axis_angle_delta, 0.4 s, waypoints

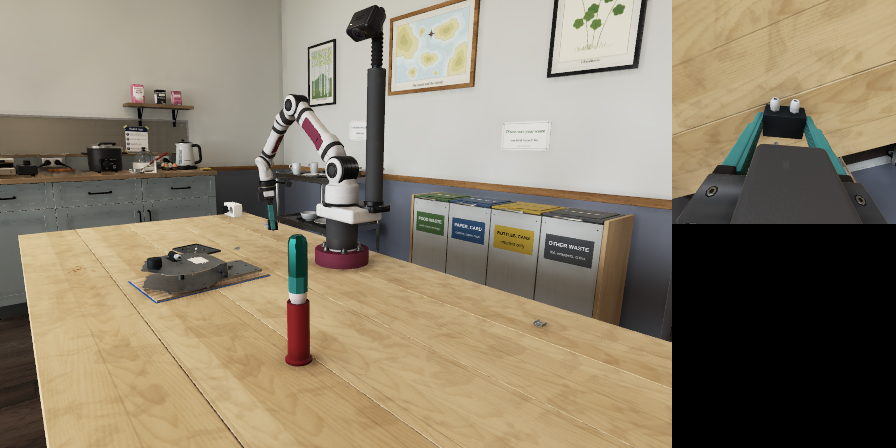R 12 -427 55, -11 0 -99, -41 -91 5, 56. Camera 809 1027 377, -60 -78 -19, -80 61 1

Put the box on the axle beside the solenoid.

position: 7.0 6.6 1.7; rotation: -0.06 -0.08 -0.99 26.4; gripper: 4.8
